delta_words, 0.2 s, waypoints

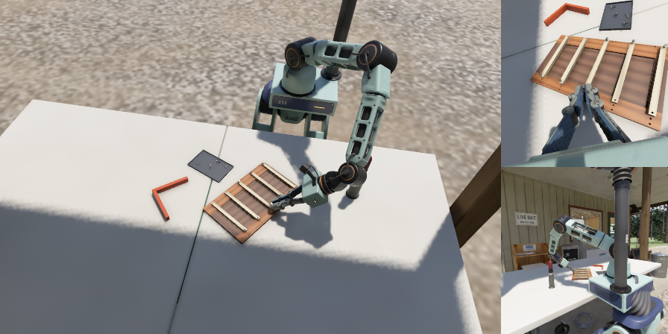R 140 993 717, -71 69 10, 15 2 99, 6. Base. Camera 1035, 4 75 66, 100 -5 0

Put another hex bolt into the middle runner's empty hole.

R down 3 close 1 B500500500
